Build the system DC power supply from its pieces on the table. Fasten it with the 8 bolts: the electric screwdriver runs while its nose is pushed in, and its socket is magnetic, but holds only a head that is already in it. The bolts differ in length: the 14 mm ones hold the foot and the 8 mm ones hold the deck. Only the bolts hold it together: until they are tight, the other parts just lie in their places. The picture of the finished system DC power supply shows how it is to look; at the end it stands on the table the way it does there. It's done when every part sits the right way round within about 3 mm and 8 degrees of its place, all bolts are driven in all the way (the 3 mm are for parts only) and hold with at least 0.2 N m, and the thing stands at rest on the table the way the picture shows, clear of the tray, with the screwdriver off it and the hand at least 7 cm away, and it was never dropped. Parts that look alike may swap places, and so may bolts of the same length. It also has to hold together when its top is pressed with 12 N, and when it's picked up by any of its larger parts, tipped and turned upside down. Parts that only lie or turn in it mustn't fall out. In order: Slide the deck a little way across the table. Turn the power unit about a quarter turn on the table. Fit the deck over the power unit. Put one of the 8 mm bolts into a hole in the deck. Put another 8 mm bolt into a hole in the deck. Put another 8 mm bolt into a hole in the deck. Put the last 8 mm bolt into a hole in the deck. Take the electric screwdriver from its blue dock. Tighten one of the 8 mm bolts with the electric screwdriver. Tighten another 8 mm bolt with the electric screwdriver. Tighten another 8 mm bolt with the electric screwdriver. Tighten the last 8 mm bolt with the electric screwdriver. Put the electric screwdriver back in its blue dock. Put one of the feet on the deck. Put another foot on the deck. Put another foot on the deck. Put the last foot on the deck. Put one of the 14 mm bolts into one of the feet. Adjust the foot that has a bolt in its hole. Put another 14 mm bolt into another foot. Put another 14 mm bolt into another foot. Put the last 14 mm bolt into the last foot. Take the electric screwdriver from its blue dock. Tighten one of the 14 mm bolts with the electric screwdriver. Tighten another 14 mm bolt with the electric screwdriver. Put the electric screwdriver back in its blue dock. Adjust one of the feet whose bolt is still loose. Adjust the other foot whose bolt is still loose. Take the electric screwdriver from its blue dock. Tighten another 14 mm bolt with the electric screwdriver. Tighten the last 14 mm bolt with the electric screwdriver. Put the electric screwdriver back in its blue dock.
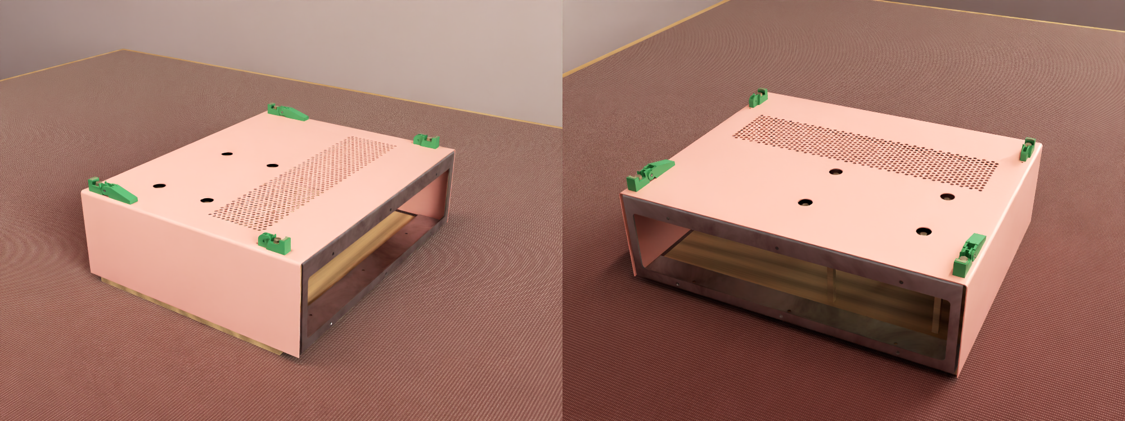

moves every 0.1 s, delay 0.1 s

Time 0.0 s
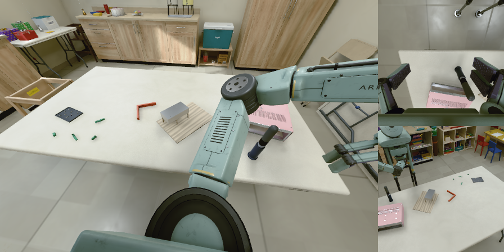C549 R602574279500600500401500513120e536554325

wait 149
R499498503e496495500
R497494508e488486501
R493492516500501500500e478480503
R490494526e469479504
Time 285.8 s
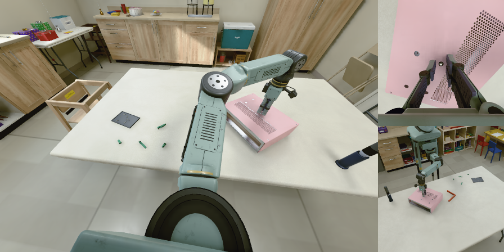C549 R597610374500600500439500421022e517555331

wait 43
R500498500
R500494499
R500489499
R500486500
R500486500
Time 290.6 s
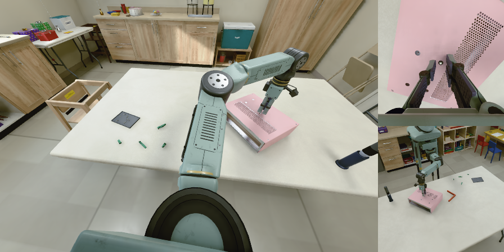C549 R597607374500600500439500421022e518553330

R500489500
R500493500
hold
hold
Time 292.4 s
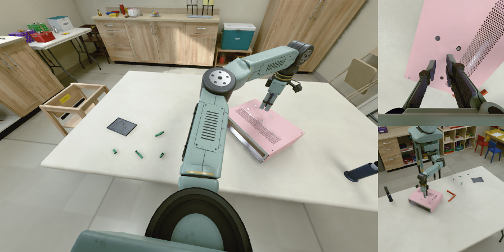C549 R597603374500600500439500421022e518552330

hold
hold
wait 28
R499500500
R493498500500498500500
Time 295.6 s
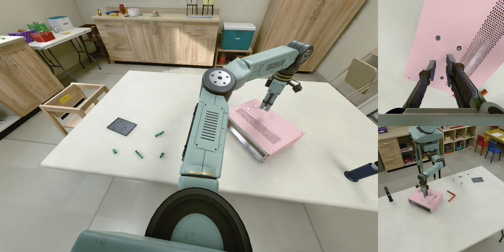C549 R597603374500600500439500421022e518552330

R486495500500496500500
R476493501500494500500
R467494501500492500500
R458497501500490500500
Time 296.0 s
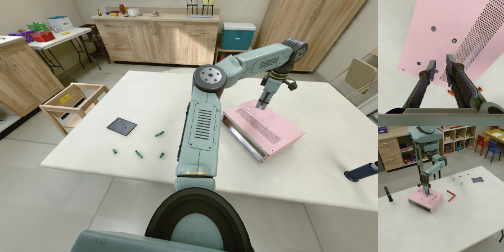C549 R587600374500600501446501416022e507549331

R453499501499489500504
R452500500499489500500
R451500500499489500500
R452500501499489501497
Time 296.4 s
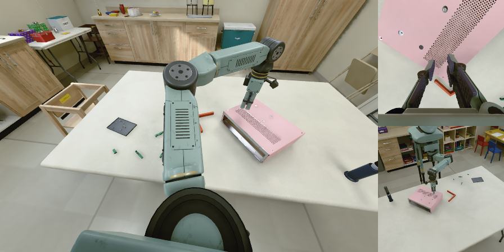C549 R566600374501600501461501408026e487547329

R452500501499488501500
R452499501500488500500
R450498501500489500500
R449499500499489500500
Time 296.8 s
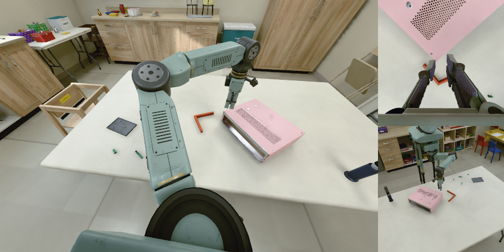C549 R543600375500600501479501402024e468545323

R452500500499489500500
R453501501499488501500
R453501501499488501505
R453500500500489501500
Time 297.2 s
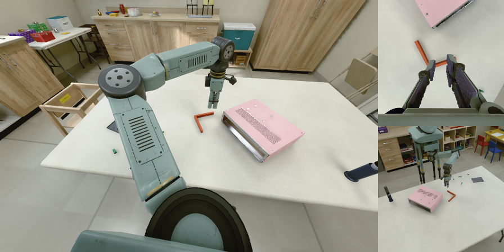C549 R522600375500600500496500400024e454545315

R451499500500489500500
R452499499499489500497
R452500499499488501500
R451500500500488501500
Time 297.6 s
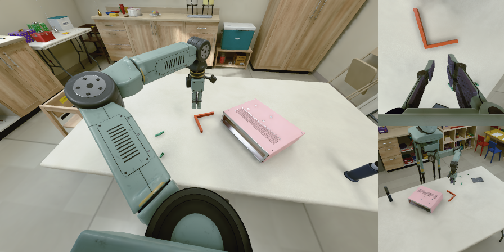C549 R501600374500600500514500401026e442544306

R452499501500489500500
R452500501500489500500
R451500502500488500500
R451500501500488501500
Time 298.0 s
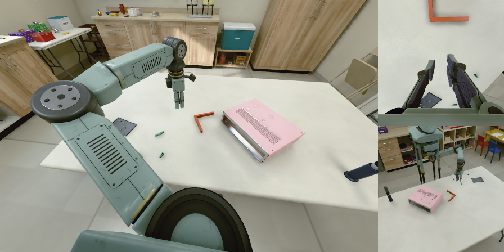C549 R479600375501600500531500405026e433545296

R451500500500489501504
R451501500500489500500
R452501500500489500500
R451500500499488501500
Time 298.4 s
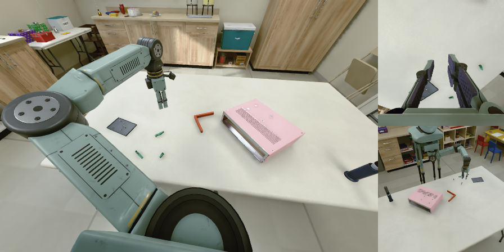C549 R457600374501600500547500412030e428546289

R450500500500488501500
R451500500500489500500
R452499501500489500500
R453499501500489501503
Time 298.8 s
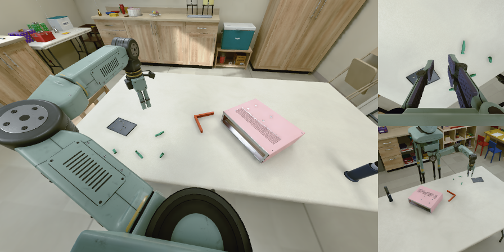C549 R436599375501600500562499421030e425547285

R452500501500488501500
R452501501500488501500
R452504500500488501497
R452509500500488500500
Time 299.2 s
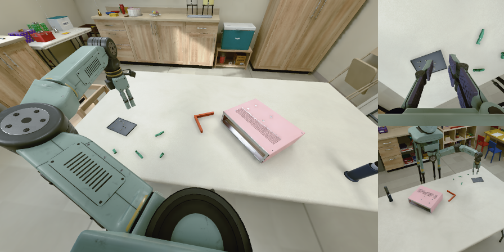C549 R414600375500600499575499434033e424549286

R454515501500487500500
R460525502500487501500
R467533501501487501500
R473539501501488501500
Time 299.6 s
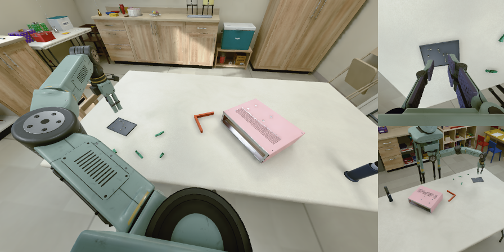C549 R396610375501600499587499450030e424557289

R476542502500489501500
R482540501500490501500
R486534500500491501500
R490524500500494501500
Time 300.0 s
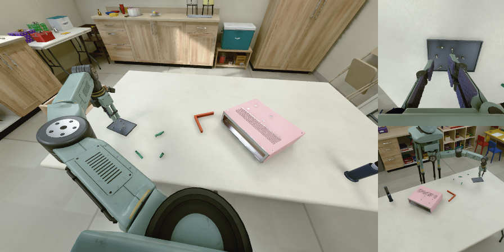C549 R387627375501600499594499465030e425566293

R495515500501496501500
R497508500
hold
hold
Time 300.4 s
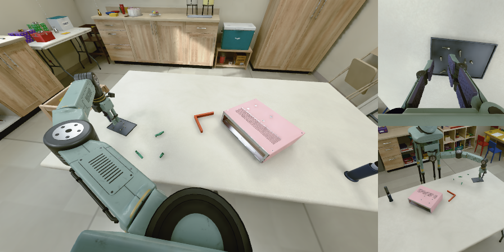C549 R386631375500600500595500468030e424568293

hold
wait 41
R500502500500499500491
R500505501
R500508501500498500483
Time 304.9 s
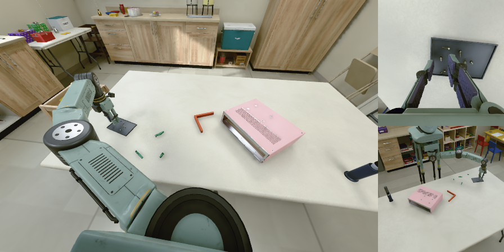C549 R386632375500600500595500469026e424568293

R500510501
R500510501500499500500
R500508501
R500505500
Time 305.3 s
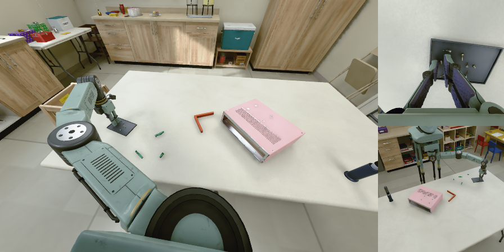C549 R386636375500600500596500471012e425571294

hold
hold
R500501500499499500494
hold
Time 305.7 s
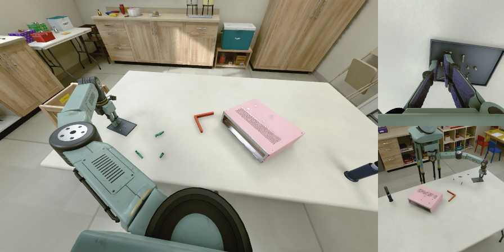C549 R386637375500600500596500471012e425571294

R500501500500500500500
R500501500
hold
R500501500500500500497
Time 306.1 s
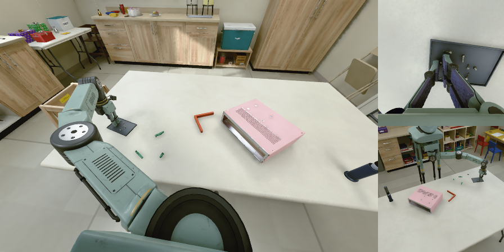C549 R386637375500600500596500471006e425571294

hold
hold
hold
hold
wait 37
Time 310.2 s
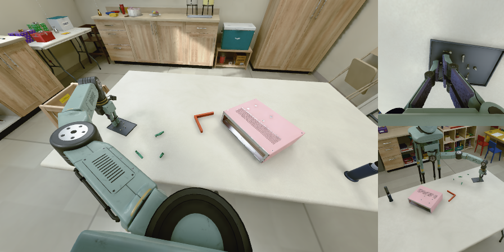C549 R386637375500600500596500471006e425571294

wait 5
R500500500
R500495500
R500489500
R500482500
R500478500
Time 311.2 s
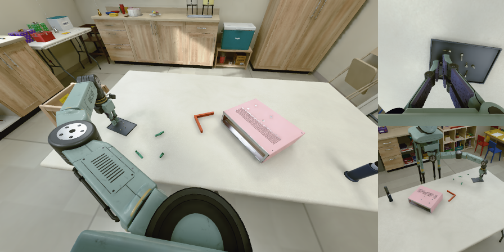C549 R386632375500600500596500471006e425569294

R500481499
R500488499
R500494500
hold
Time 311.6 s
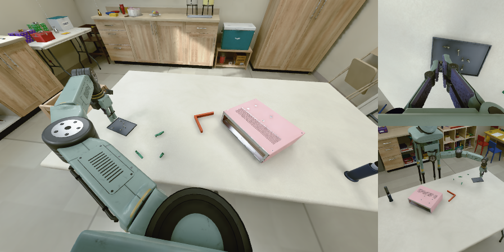C549 R386626375500600500596500471006e425566293

hold
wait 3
B499498500
B495492500
B488483500
